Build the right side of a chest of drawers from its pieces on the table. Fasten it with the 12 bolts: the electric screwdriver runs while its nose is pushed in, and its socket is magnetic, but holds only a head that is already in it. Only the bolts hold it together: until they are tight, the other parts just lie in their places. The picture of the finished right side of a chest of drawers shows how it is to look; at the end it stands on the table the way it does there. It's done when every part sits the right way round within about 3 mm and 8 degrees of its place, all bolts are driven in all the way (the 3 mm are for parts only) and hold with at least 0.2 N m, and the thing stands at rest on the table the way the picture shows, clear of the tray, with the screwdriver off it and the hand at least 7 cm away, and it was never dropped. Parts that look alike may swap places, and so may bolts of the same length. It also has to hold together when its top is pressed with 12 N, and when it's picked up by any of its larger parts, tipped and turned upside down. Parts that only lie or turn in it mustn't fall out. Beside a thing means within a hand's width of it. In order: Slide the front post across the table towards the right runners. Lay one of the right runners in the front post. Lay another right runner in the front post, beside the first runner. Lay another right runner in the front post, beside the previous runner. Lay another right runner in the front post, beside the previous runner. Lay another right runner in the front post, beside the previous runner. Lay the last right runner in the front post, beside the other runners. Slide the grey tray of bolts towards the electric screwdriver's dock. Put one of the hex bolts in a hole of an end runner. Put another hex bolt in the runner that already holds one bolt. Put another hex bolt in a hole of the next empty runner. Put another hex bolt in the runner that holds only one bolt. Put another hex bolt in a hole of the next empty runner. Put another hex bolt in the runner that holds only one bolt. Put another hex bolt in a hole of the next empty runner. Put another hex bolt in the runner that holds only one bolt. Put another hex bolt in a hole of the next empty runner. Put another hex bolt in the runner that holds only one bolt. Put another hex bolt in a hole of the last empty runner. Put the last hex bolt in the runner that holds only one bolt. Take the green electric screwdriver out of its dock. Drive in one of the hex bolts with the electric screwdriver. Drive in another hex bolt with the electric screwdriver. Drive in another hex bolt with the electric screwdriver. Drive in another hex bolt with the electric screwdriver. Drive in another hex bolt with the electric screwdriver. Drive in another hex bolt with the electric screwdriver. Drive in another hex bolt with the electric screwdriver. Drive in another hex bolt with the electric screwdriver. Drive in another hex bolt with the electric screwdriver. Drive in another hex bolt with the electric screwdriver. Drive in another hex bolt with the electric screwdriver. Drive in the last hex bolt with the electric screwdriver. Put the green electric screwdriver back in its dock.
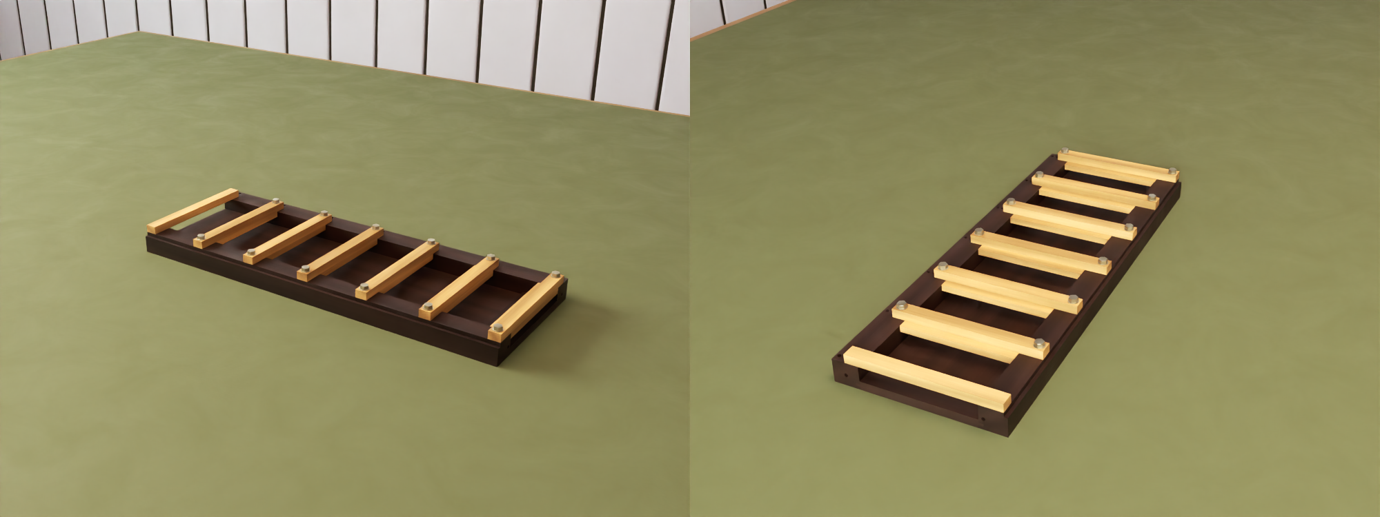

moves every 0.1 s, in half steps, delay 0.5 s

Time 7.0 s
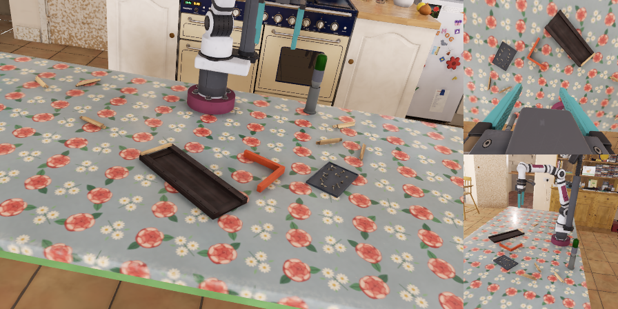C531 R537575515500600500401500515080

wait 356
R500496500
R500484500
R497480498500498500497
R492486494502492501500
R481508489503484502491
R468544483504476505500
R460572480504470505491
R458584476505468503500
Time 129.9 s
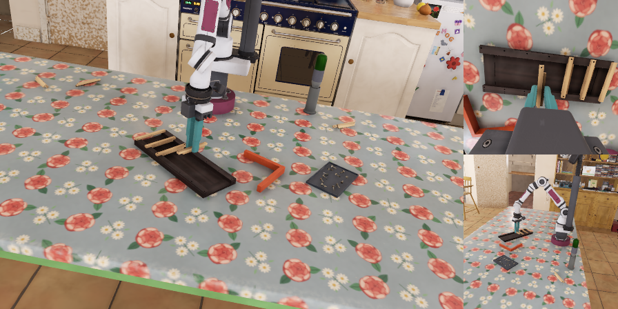C531 R488650502497600498432500573014

R500502500
hold
hold
hold
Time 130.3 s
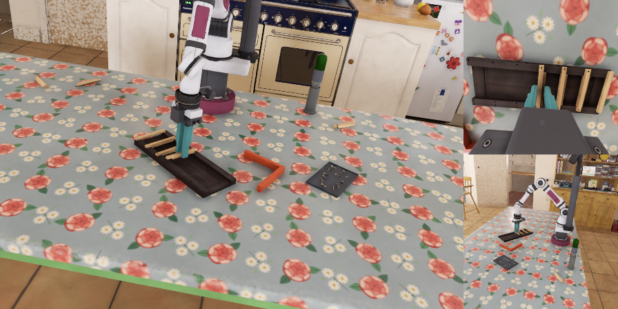C531 R484654502496600497433500574014

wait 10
R500502500
R501506498
R501506498
R503506499
R502504501
R503502502
R503502502
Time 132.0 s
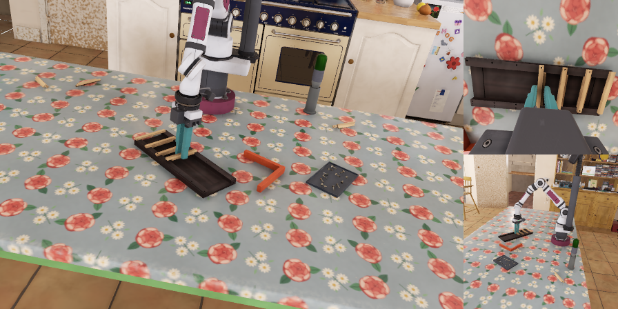C531 R484655502496600497433500574014

R502502504502500497500
R501504503503500495500
R502504501503500495500
R500504500504500498500
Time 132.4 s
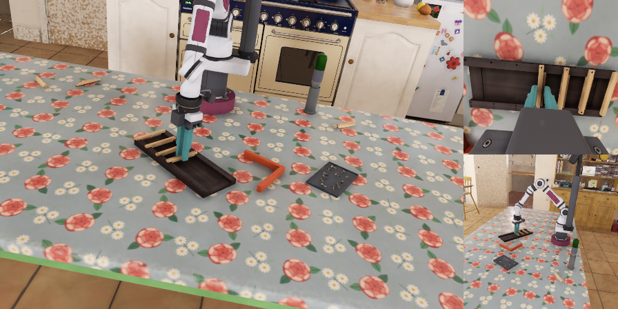C531 R485656502496600497433500574014

R500504500
R500504500501500498500
hold
hold
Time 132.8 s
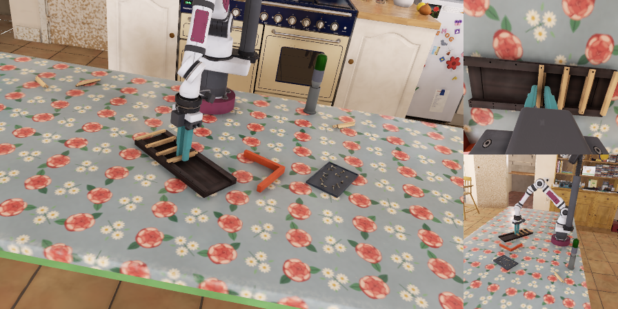C531 R485657502498600499433500574014

hold
hold
hold
hold
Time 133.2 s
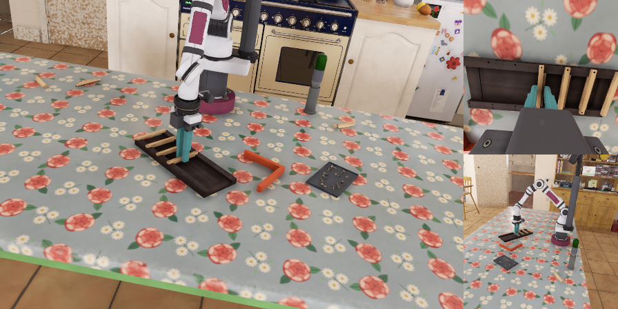C531 R485657502500600500433500574014

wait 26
R500502500500500500514
R500502500500500500510
hold
hold
hold
R500490500
R497480501
R489470502
R474466502499500502500
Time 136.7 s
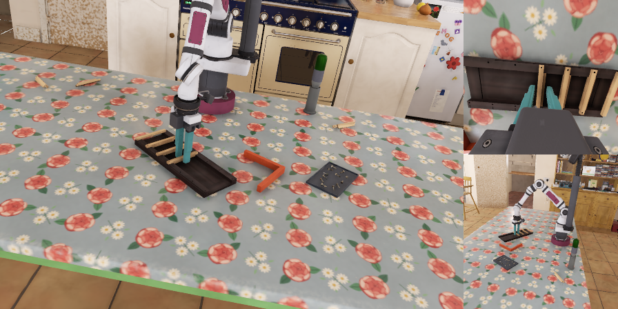C531 R485657502500600500433500574024

R448476508499498504500
R424488516499498504504
R412496523498498506500
R410500526500498507500
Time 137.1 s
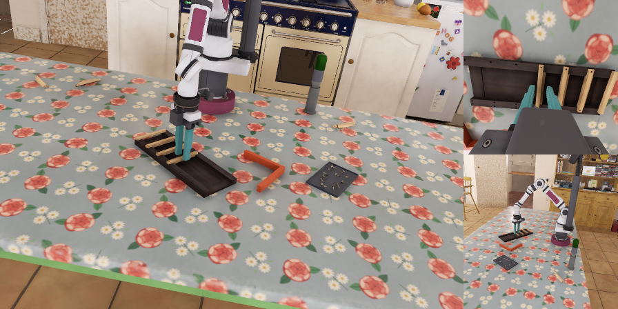C531 R484653502500600500433500574024

R409498530502498508500
R408496536500496510500
R410496540
R414498541502498508500
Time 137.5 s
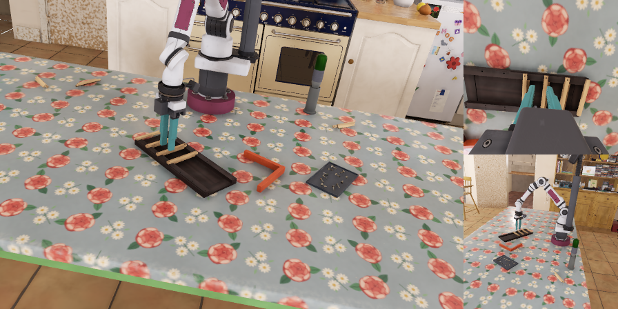C531 R469650505497600499432499573027

R417500548503498509500
R418500553503498509500
R420500557502498508500
R425500560503498507500
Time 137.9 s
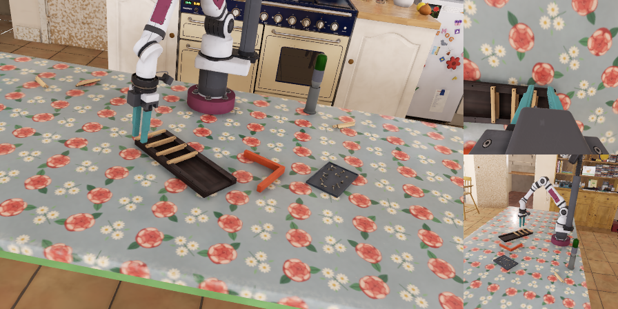C531 R450649513493600498430496571028

R429500565504498508500
R432500568506498509504
R437502568507498507500
R440502570505498506500
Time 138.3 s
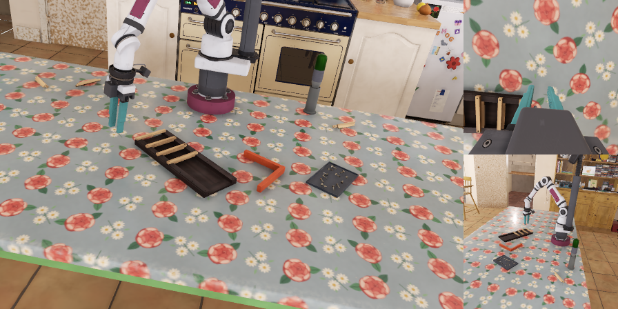C531 R432649524488599499429492570028

R441500576505498506500
R442498579507498504500
R448500581507498504500
R452500586508500506500
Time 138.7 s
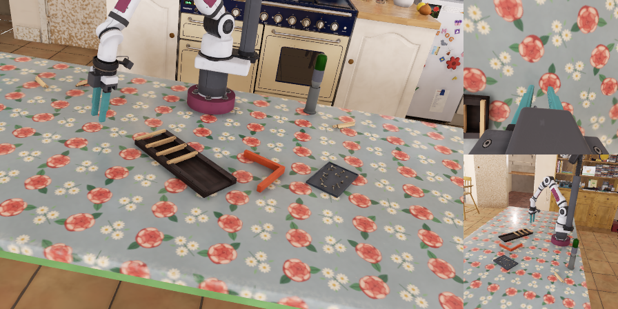C531 R417649539483599502429487569032

R458498587508500506503
R461498590507498504500
R465500590508498503500
R470500591511500502495
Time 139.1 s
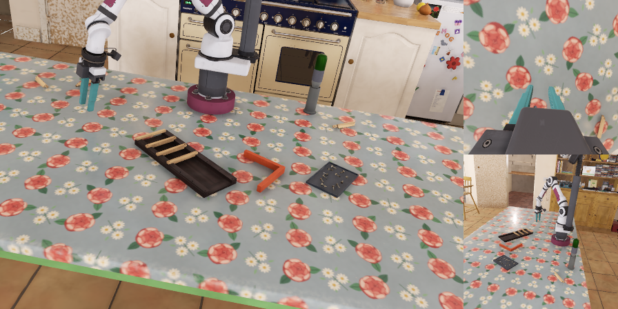C531 R404649556481598505428483567032

R473500593509500504500
R479502595508500503500
R484500595509500501500
R486498595509500501500
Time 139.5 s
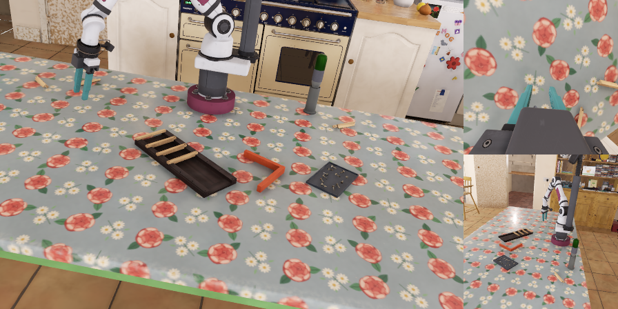C531 R396649575478597509428478565035

R490496597509500501500
R494498595510498500500
R499508584
R503516567507500500500
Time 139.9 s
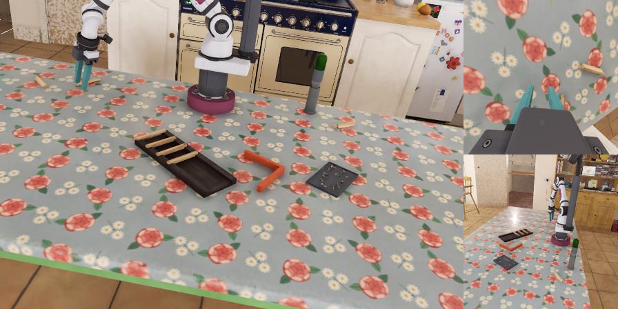C531 R391649595477596514428474564030

R504518541
R500516517
R498510506
hold
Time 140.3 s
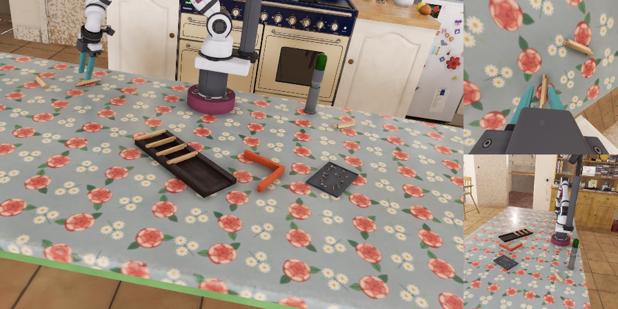C531 R390649615477596518427471562030

R500500500
hold
hold
hold
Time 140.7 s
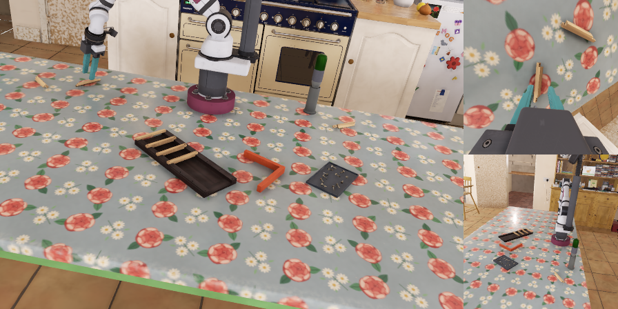C531 R390653621477595520427470561030

hold
hold
hold
hold
hold
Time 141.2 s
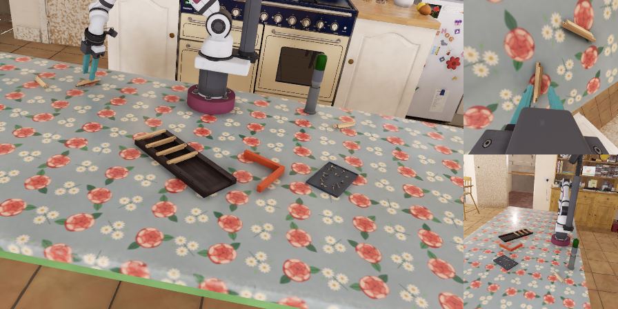C531 R390653621477595520427469561030

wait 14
R498508499
R496518495500502500500
R495522497
R496522499
R493516503
R491506506
R490498508
R490496508
R490494508
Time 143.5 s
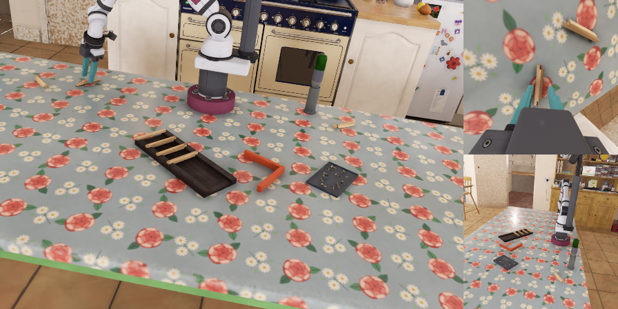C531 R389656621477595520428469562030

R492492509
R493492507
R490492508
R489494509
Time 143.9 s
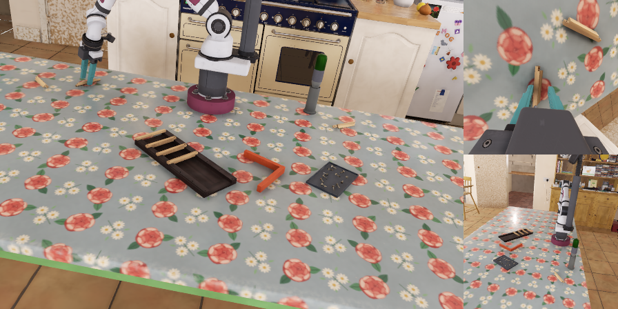C531 R387658622477595520428469562030

R489496509
R490496508
R490494508
R492494509
